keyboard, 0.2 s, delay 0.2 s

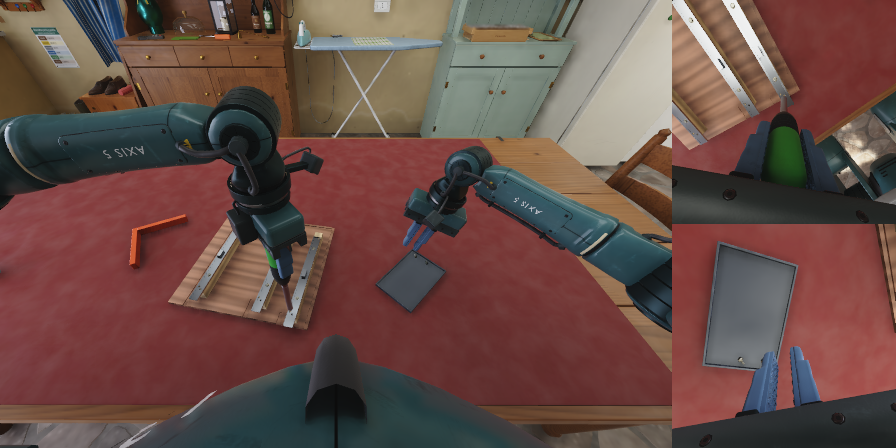R 175 448 390, -26 96 0, -91 -25 33, 15. L -87 320 242, 0 100 -2, 60 -2 -80, 30. Base. Head 0 45. Camera 521, 0 71 71, 100 0 0

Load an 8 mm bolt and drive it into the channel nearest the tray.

R> d8 f13 w7 i1 q5 l5 L> x30
